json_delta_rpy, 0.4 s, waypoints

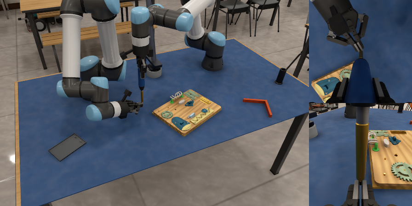R 362 -243 83, -32 88 -35, 94 35 0, 2. L 358 -219 276, -1 0 -100, -99 13 1, 32. Camera 1337 -579 925, -71 31 -63, 40 92 1

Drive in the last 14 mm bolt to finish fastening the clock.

{"right": {"position": {"x": -0.3, "y": 0.1, "z": -0.4}}, "left": {"position": {"x": 0.0, "y": 0.8, "z": -0.2}, "rotation": {"roll": -0.4, "pitch": -0.3, "yaw": -16.6}, "grip": 0.00}}
